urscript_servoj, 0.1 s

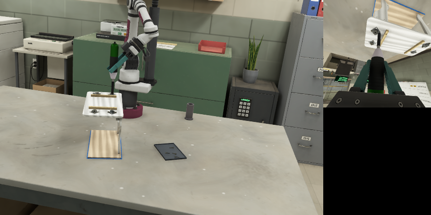R joints -33 -3 122 -73 86 88, 317 -1 313, 36 -62 -70, 87 50 0, 36. Camera 1778 473 669, -94 -15 -32, -19 98 9
servoj([-0.5718, -0.0575, 2.1243, -1.2691, 1.4929, 1.5348])
rq_move(142)

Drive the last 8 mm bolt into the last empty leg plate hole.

servoj([-0.5710, -0.0517, 2.1291, -1.2673, 1.4857, 1.5458])
rq_move(253)
